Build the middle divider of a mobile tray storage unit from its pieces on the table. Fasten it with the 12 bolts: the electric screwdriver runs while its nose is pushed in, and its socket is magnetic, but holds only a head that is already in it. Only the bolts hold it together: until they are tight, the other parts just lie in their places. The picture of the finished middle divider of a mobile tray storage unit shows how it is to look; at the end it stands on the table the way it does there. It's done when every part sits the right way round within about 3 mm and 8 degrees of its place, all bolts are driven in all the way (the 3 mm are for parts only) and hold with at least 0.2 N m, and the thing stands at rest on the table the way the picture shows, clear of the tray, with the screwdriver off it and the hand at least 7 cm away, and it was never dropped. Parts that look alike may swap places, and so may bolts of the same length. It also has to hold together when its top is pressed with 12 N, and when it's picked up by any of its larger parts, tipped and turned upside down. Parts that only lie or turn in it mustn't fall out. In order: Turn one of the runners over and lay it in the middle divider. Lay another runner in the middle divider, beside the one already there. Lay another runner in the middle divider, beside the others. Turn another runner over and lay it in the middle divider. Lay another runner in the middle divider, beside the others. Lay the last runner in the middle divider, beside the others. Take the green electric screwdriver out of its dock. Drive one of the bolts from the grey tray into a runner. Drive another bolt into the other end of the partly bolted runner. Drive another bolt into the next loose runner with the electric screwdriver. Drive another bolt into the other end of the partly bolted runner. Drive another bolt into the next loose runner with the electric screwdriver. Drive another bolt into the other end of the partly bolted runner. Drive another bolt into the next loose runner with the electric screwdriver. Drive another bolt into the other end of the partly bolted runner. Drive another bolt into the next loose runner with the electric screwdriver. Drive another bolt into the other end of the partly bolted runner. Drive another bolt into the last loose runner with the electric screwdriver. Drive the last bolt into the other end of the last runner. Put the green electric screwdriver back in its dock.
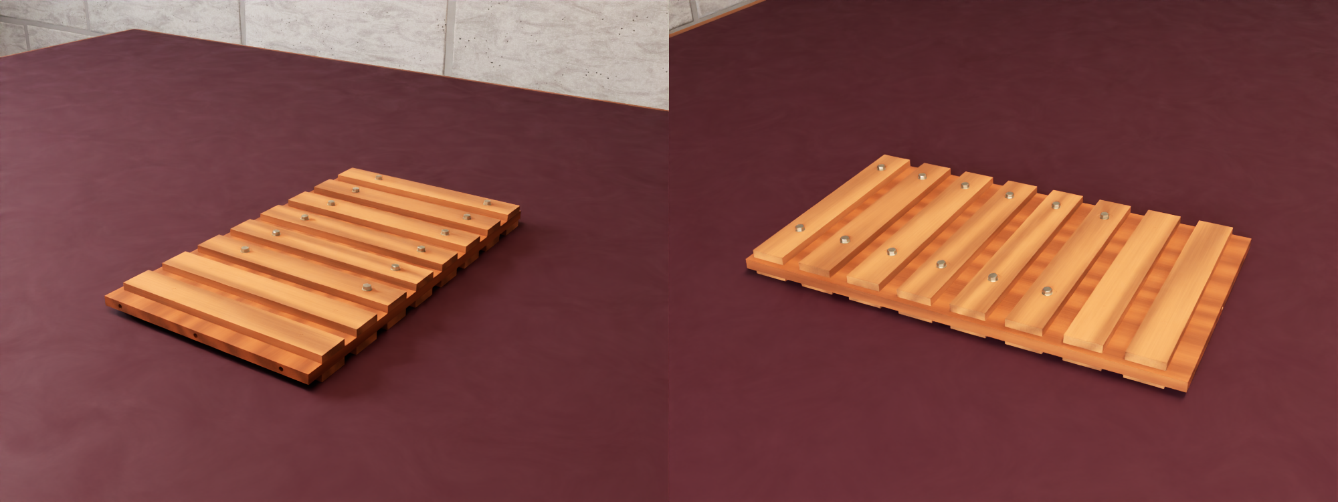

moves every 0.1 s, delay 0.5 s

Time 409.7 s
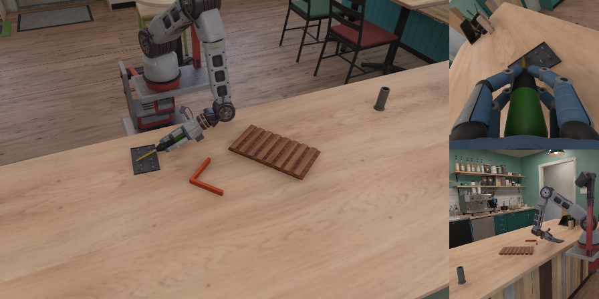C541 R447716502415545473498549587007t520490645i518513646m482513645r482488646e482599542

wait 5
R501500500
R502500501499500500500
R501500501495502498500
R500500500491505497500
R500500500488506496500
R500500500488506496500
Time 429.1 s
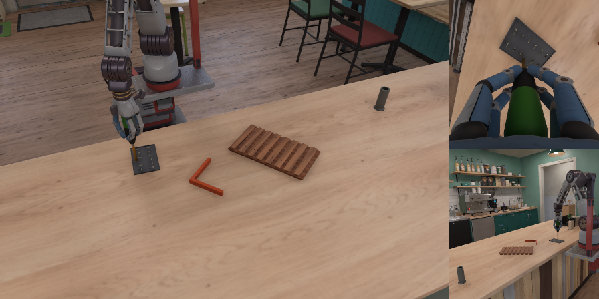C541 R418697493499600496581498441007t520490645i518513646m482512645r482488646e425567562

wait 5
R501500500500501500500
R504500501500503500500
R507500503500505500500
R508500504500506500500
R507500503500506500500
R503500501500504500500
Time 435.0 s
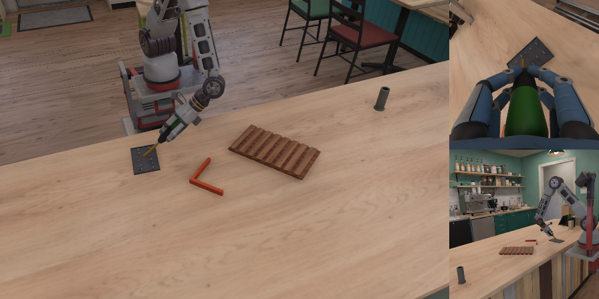C541 R449706503429567480516544588007t520490645i518513646m482512645r482489646e467580554

R505507503511492510500
R504505502508495507500
R502504501506496505500
R501503501504497503500
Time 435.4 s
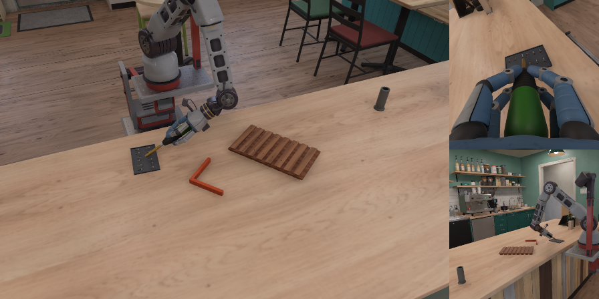C541 R454710504419554477486519597007t520490645i518513646m482512645r482489646e478589549

R501502500503498502500
R501500500
hold
hold
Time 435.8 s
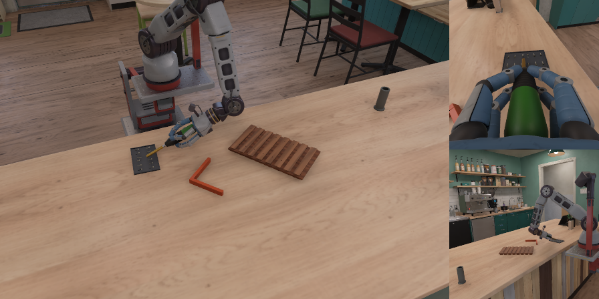C541 R455713505415546476474502596007t520490645i518513646m482512645r482489646e485596547

hold
hold
hold
hold
hold
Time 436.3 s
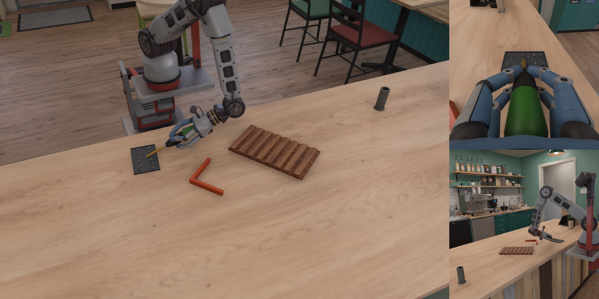C541 R456714505414545475471498596007t520490645i518513646m482512645r482489646e486598546

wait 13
R499500499
R497501499
R495501499500499500500
R494500499
R494500499500499499500
R495501499
R495502499
R496503499
R497502499
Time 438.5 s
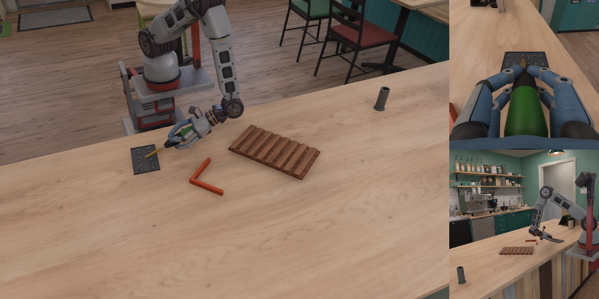C541 R454714505414545475470497595007t520490645i518513646m482512645r482489646e486598546

R499502500
hold
R501501500
R500501500
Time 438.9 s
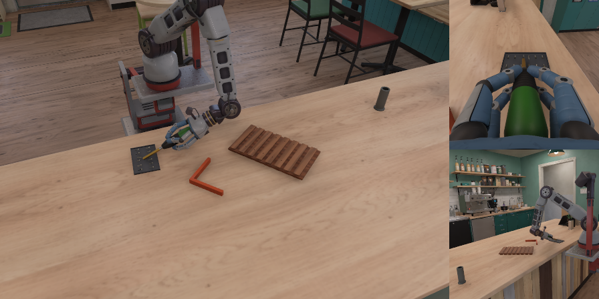C541 R452715504415546474470498595007t520490645i518513646m482512645r482489646e485598545

R500499500
hold
hold
hold
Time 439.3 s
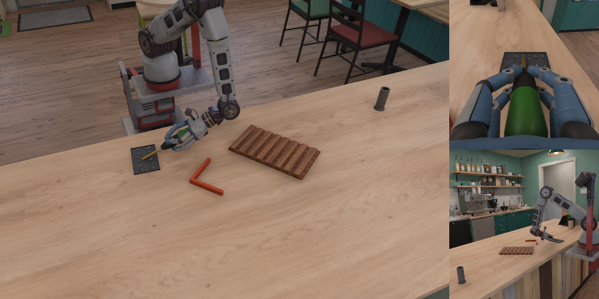C541 R451716504415545474470498595007t520490645i518513646m482512645r482488646e485599544

hold
hold
hold
hold
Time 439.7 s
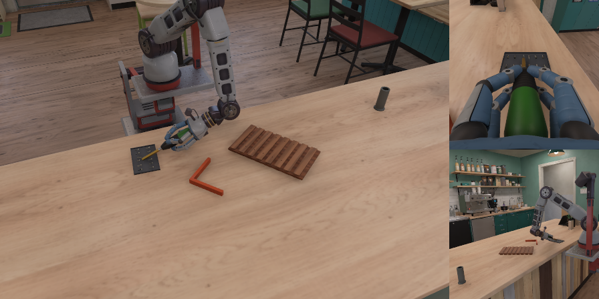C541 R451716504415545474470498595007t520490645i518513646m482512645r482488646e485599544

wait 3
R499499500
R497498501
R496497500
R495497499
R495498498
R496499497
R496500497
R497501498
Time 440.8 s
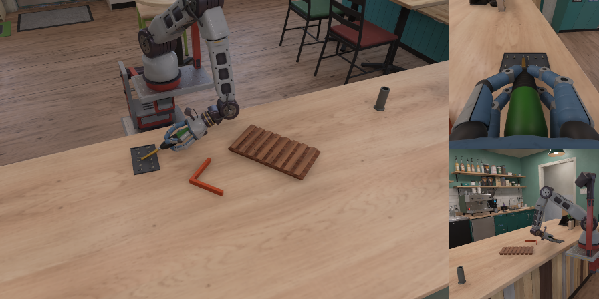C541 R451715504415546474470498595007t520490645i518513646m482512645r482488646e484598544

R497501499
hold
R499500499
R499500499
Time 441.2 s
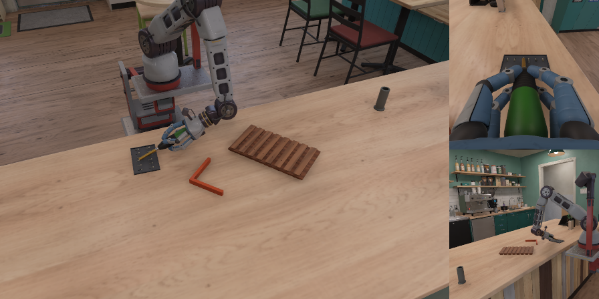C541 R449715503415546474470498595007t520490645i518513646m482512645r482488646e483598544

hold
R499500500
R499500500
hold
